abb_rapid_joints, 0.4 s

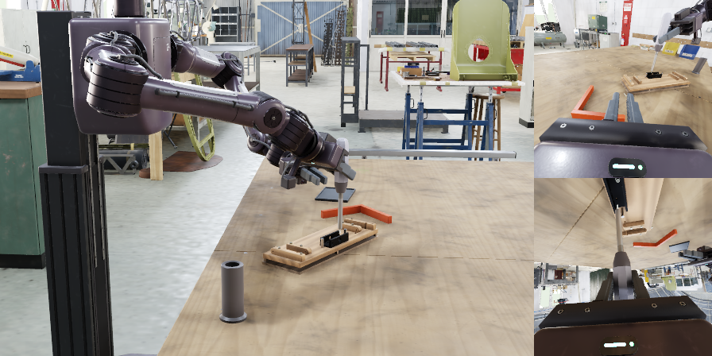R joints 76 72 -90 108 -23 8 75, 578 -177 941, 54 64 -54, -77 64 0, 29. L joints 67 63 -118 103 30 14 -114, 519 115 856, 58 -80 -19, -81 -59 0, 13. Torso joints 685. Base. Camera 560 -1653 1265, -10 97 -22, 99 10 0
T_ROB_R: MoveAbsJ [75.8,71.7,-90.2,108.0,-22.9,7.5,74.8], vmax, fine, tool0;
T_ROB_R: g_MoveTo 29.2;
T_ROB_L: MoveAbsJ [67.2,62.5,-118.2,103.1,29.5,14.0,-113.7], vmax, fine, tool0;
T_ROB_L: g_MoveTo 13.0;
Set_torso [685.3];
Set_base [0.0,0.0,0.0];

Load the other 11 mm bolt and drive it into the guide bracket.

T_ROB_R: MoveAbsJ [74.9,71.2,-90.5,107.4,-21.9,7.2,74.2], vmax, fine, tool0;
T_ROB_R: g_MoveTo 0.0;
T_ROB_L: MoveAbsJ [67.3,62.6,-118.3,103.2,29.5,14.0,-113.8], vmax, fine, tool0;
